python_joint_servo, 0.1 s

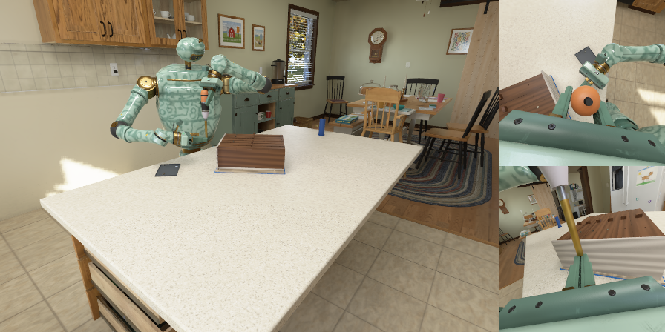R joints 53 35 -55 94 -67 53 -92, 506 -4 876, 0 99 -14, 100 0 0, 1. L joints 104 27 -66 108 118 -99 50, 506 4 1058, 25 -46 -85, -88 -48 0, 35. Torso joints 227. Base. Camera 1854 -268 1240, -88 33 -35, 35 94 0
right.servo_j([0.931, 0.610, -0.968, 1.643, -1.167, 0.929, -1.608])
right.gripper.move(0.001)
left.servo_j([1.818, 0.469, -1.160, 1.883, 2.061, -1.737, 0.880])
left.gripper.move(0.035)
torso.move(0.227)
base.move(0.000, 0.000, 0.000)

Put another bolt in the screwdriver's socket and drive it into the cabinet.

right.servo_j([0.930, 0.610, -0.969, 1.642, -1.167, 0.929, -1.608])
right.gripper.move(0.003)
left.servo_j([1.819, 0.469, -1.159, 1.883, 2.064, -1.736, 0.880])
left.gripper.move(0.000)
